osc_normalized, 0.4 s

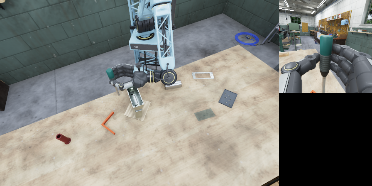R 695 -30 443, 19 -98 1, -98 -19 0, 25, tips 0 -25 176, 30 23 177, 0 23 178, -30 23 178. Base. Camera 1110 251 970, -53 -20 -82, -21 97 -10

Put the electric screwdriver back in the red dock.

[0.502, -0.252, 0.086, -0.007, 0.009, 0.022, 0.86, 0.000, 0.000, 0.000, 0.000, 0.000, 0.000, 0.000, 0.000, 0.000, 0.000, 0.000, 0.000, 0.000, 0.000, 0.000]
